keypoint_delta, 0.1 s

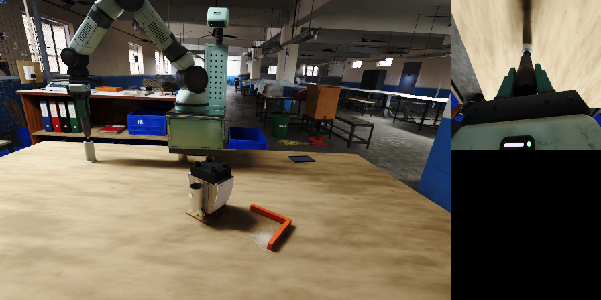R -598 191 977, 0 100 1, 22 1 -98, 37. Camera 413, 1 32 95, 100 -4 0

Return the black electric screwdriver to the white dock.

R499523499509500465492500537
